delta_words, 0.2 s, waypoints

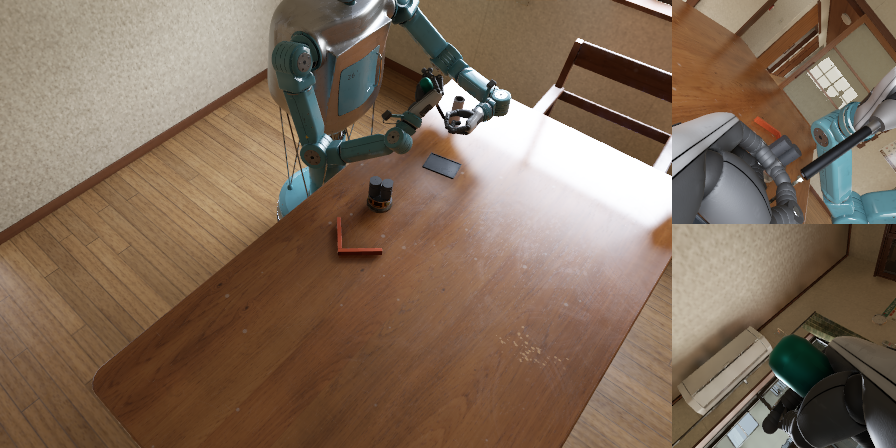R 277 904 1275, 0 -47 89, 87 -44 -23, 0, tips 10 52 118, 20 35 117, 6 40 75. L 352 1099 1277, -100 -1 8, 8 -16 98, 0, tips 18 -41 106, 19 -53 107, 7 -45 64. Base. Camera 2031, 1 79 61, 100 -1 0

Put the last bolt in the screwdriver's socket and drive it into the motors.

R up 1 tipaway 0t510519490i503487491m500500495 L left 1 up 2 tipaway 0t501494496i501506496m500500500 B500500500
